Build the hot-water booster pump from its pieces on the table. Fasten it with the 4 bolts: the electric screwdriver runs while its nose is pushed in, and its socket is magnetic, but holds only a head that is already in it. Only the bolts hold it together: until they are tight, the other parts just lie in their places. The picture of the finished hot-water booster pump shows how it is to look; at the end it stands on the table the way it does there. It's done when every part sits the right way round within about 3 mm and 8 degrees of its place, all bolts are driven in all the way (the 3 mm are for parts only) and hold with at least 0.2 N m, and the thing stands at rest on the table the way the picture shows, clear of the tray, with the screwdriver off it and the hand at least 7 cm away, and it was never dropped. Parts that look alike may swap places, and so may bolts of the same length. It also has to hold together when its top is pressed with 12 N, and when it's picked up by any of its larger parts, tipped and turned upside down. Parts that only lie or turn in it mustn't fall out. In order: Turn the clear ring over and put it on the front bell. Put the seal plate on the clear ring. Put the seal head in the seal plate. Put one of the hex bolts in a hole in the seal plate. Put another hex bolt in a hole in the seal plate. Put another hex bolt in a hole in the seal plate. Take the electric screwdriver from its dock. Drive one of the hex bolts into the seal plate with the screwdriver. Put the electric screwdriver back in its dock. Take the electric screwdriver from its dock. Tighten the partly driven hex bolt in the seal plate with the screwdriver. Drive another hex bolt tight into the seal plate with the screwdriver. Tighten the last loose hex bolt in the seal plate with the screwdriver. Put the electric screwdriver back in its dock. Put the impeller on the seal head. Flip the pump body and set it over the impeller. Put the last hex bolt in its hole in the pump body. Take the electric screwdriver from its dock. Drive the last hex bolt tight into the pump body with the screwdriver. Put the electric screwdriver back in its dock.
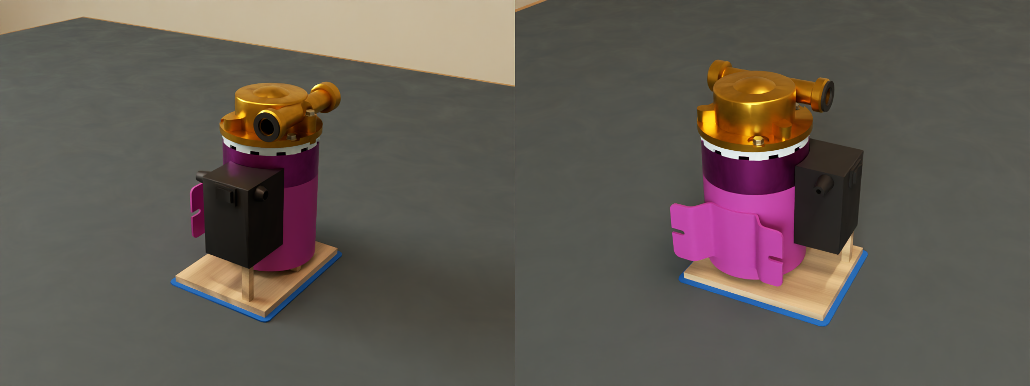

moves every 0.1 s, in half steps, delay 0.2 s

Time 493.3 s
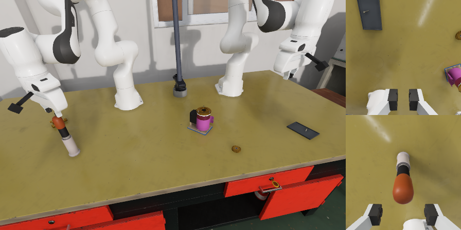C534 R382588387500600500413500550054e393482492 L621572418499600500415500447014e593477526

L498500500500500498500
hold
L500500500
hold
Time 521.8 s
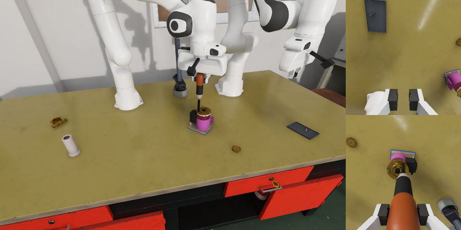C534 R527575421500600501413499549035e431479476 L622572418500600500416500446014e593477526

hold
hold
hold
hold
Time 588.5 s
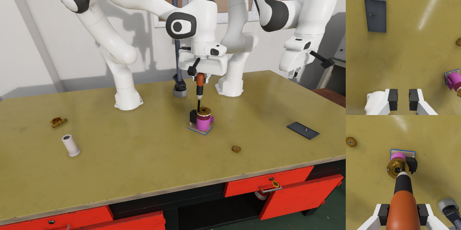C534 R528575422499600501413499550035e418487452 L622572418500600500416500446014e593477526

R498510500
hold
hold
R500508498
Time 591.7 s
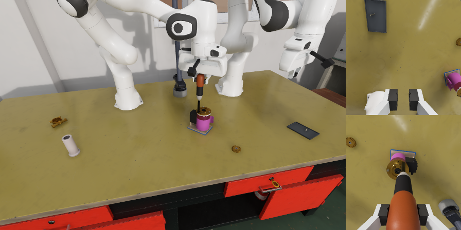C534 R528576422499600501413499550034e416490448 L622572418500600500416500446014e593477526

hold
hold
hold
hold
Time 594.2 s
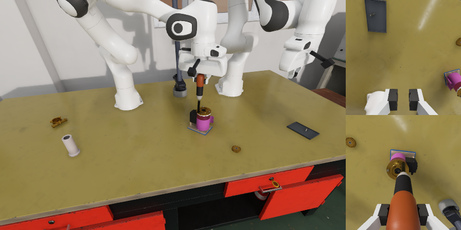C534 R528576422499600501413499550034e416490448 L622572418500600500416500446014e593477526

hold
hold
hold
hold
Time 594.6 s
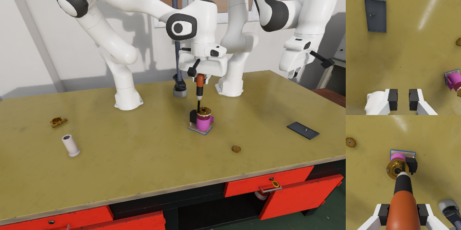C534 R528576422499600501413499550034e416490448 L622572418500600500416500446014e593477526

hold
hold
hold
hold
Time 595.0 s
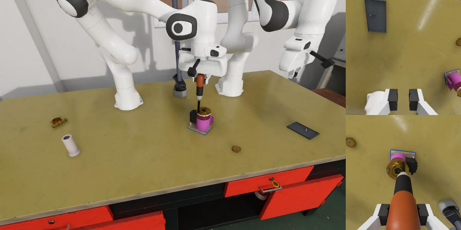C534 R528576422499600501413499550034e416490448 L622572418500600500416500446014e593477526

hold
hold
hold
hold
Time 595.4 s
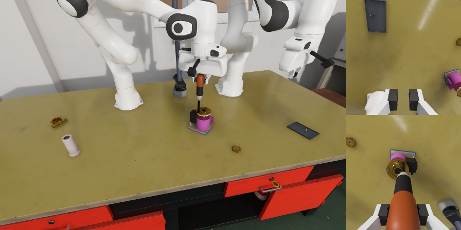C534 R528576422499600501413499550034e416490448 L622572418500600500416500446014e593477526

hold
hold
hold
hold
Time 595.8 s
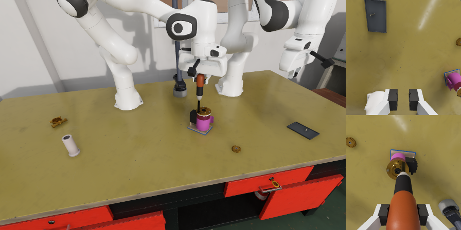C534 R528576422499600501413499550034e416490448 L622572418500600500416500446014e593477526

hold
hold
hold
hold
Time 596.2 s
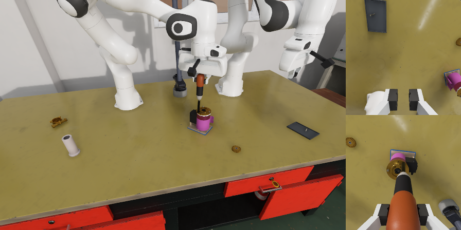C534 R528576422499600501413499550034e416490448 L622572418500600500416500446014e593477526

hold
hold
hold
hold
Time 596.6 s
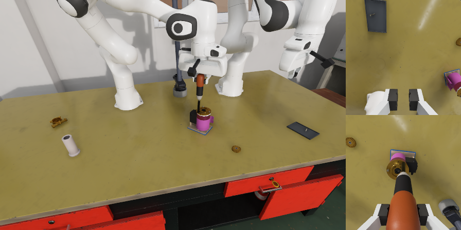C534 R528576422499600501413499550034e416490448 L622572418500600500416500446014e593477526

hold
hold
hold
hold
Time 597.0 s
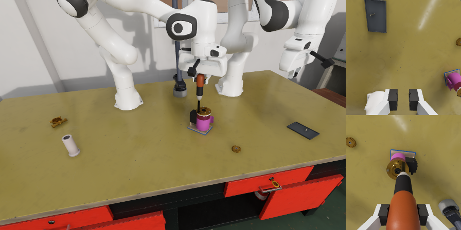C534 R528576422499600501413499550034e416490448 L622572418500600500416500446014e593477526

R498508500
R498494500
R500474504
R507454512
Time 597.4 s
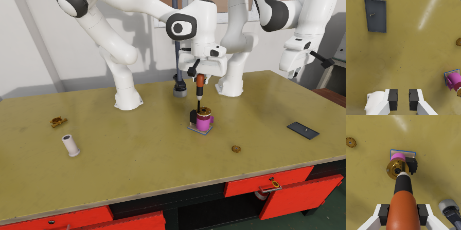C534 R527575422500600500413499550034e416490449 L622572418500600500416500446014e593477526

R515440521
R531448540
R538470552498500498500
R527500540
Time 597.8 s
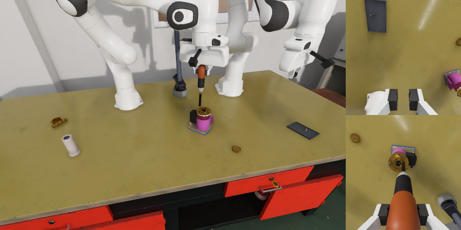C534 R531565427500600501413500550034e415488450 L622572418500600500416500446014e593477526

R509520515
R502516502502500500500
R500504500 L500500500
hold
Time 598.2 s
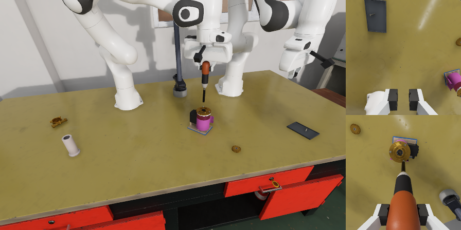C534 R534567432501600500413501550034e419488451 L622572418500600500416500446014e593477526

hold
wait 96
R502506500
R504522502500500502500
R504530504
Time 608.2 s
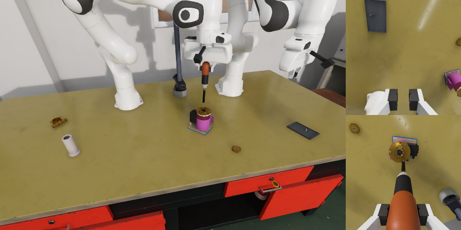C534 R534567432501600500413501550034e419488451 L622572418500600500416500446014e593477526

R502520504
R500506500502500500500
hold
hold
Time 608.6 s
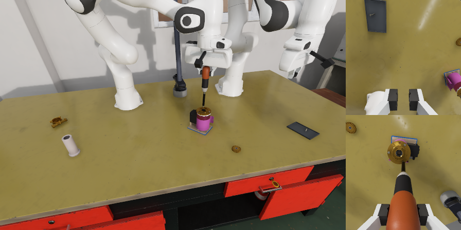C534 R535572432500600500413500550034e421488451 L622572418500600500416500446014e593477526

hold
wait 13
R500500500
R500506500
R500512500
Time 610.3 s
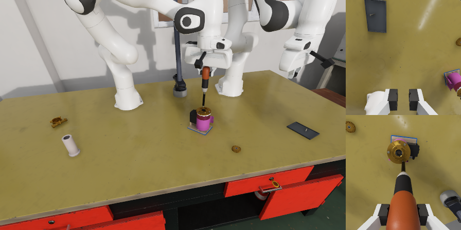C534 R535572432499600501413499550034e421488451 L622572418500600500416500446014e593477526

R500516500
R500518500
R498520502
hold
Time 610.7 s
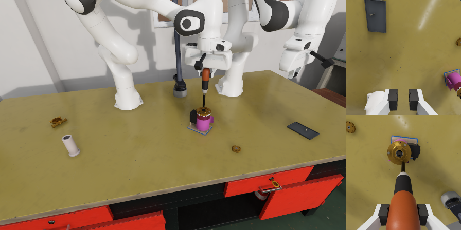C534 R535574432500600501413499550034e422488450 L622572418500600500416500446014e593477526

R496516502
R496512500
R498512500500500500500
hold
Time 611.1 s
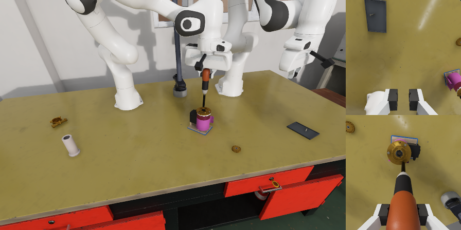C534 R535574432500600501413499550034e422488451 L622572418500600500416500446014e593477526

hold
R498512500
hold
R498512500
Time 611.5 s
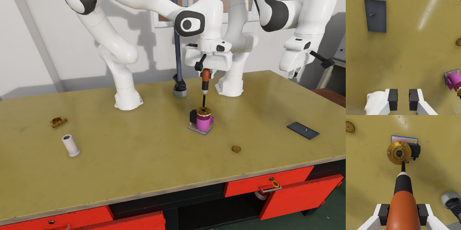C534 R535574432500600501413499550034e422488450 L622572418500600500416500446014e593477526

hold
R496514500
hold
hold
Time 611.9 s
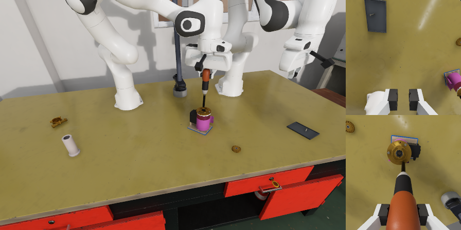C534 R535575432500600501413499550034e422488450 L622572418500600500416500446014e593477526

R498512500
hold
hold
R496512500
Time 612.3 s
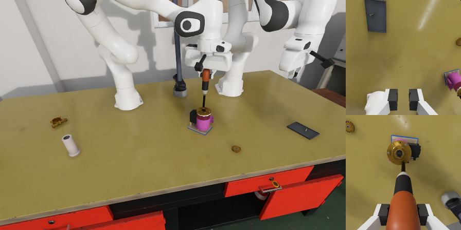C534 R535575432500600501413499550034e422488450 L622572418500600500416500446014e593477526

hold
hold
R498514500
hold
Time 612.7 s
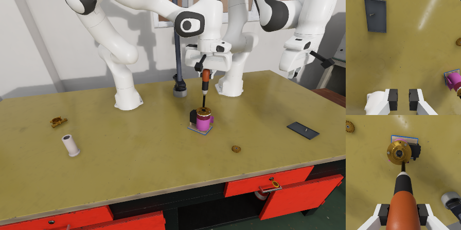C534 R535575432500600501413500550034e422488450 L622572418500600500416500446014e593477526

R498512500
hold
hold
R496512500
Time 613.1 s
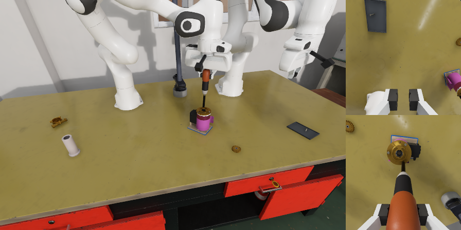C534 R535575432500600501413499550034e422488450 L622572418500600500416500446014e593477526

hold
hold
hold
hold
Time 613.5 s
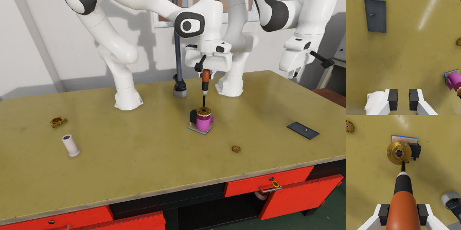C534 R535575432500600501413500550034e422488450 L622572418500600500416500446014e593477526

R498512500
hold
hold
R496512500
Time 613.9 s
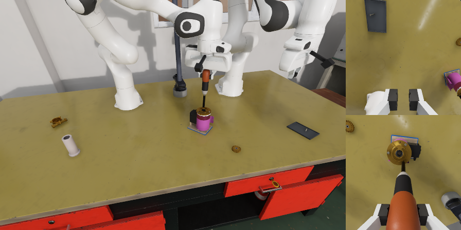C534 R535575432500600501413499550034e422488450 L622572418500600500416500446014e593477526

hold
R498514500
R498512500
hold
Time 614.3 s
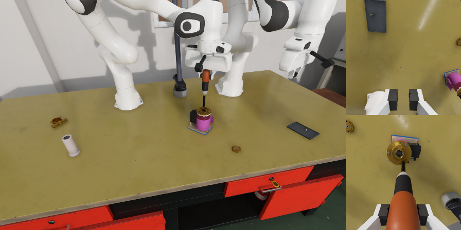C534 R535575432500600501413500550034e422488450 L622572418500600500416500446014e593477526

hold
hold
R496512500
hold
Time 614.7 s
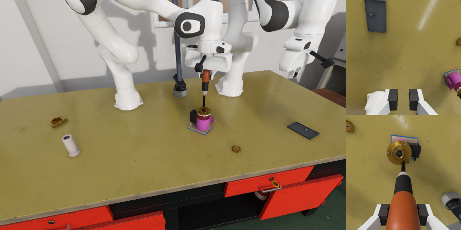C534 R535576432500600501413499550034e422488450 L622572418500600500416500446014e593477526

hold
R498514500
hold
R496512500
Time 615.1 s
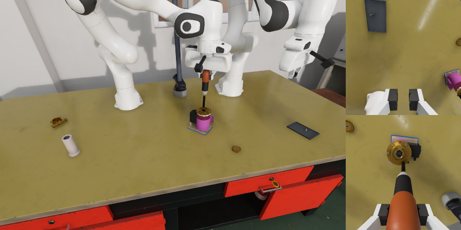C534 R535576432500600501413500550034e422488450 L622572418500600500416500446014e593477526

hold
hold
R498512500
hold
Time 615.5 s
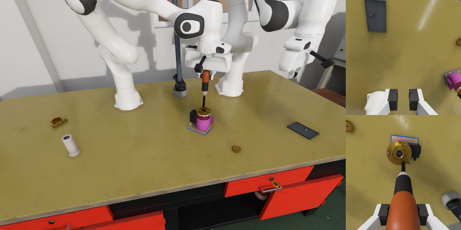C534 R535576432500600501413500550034e422488450 L622572418500600500416500446014e593477526

hold
R496512500
hold
R498514500
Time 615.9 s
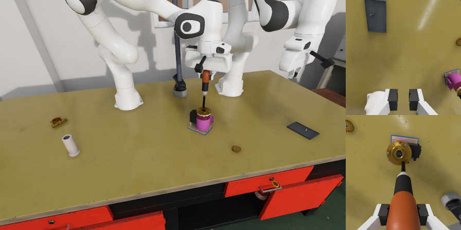C534 R535576432500600501413499549034e422488450 L622572418500600500416500446014e593477526

R498512500
hold
hold
hold
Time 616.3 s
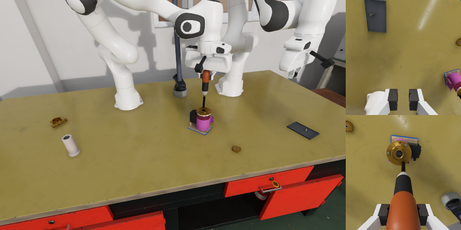C534 R535576432500600501413499550034e422488450 L622572418500600500416500446014e593477526

hold
hold
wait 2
Re497510484
hold
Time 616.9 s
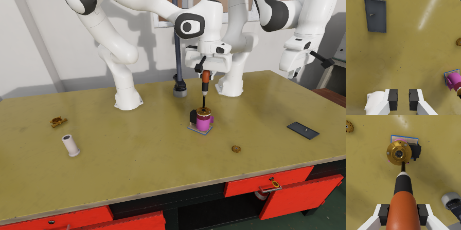C534 R535576432500600501413499550034e422488450 L622572418500600500416500446014e593477526

hold
hold
hold
hold
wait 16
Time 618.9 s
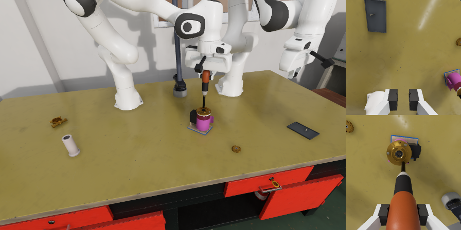C534 R535576432500600501413499550034e422490448 L622572418500600500416500446014e593477526

hold
hold
hold
hold
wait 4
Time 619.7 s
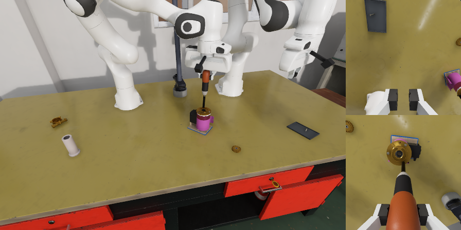C534 R535576432500600501413499550034e422489448 L622572418500600500416500446014e593477526

hold
hold
hold
hold
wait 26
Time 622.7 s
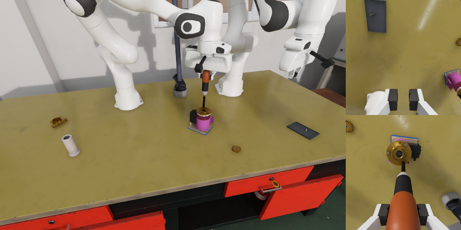C534 R535576432500600501413499550034e422489448 L622572418500600500416500446014e593477526

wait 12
R498498500
R498480500
R501460492
R509444477
